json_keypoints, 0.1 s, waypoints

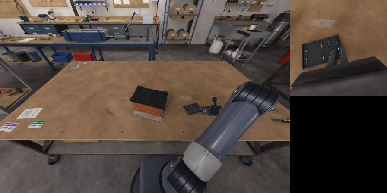R 541 -339 28, 72 7 -69, 23 -96 14, 12. Base. Head 0 45. Camera 22 152 698, 70 0 -71, 0 -100 0
{"arm": {"points": [455.1, -347.6, 110.8, 537.4, -323.8, 25.3, 544.8, -354.7, 29.8]}, "base": [0.0, 0.0, 0.000], "head": [-0.001, 0.792]}

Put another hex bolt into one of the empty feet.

{"arm": {"points": [454.1, -348.3, 104.6, 536.4, -324.5, 19.1, 543.7, -355.3, 23.6]}, "base": [0.0, -0.9, 0.000], "head": [0.002, 0.787]}
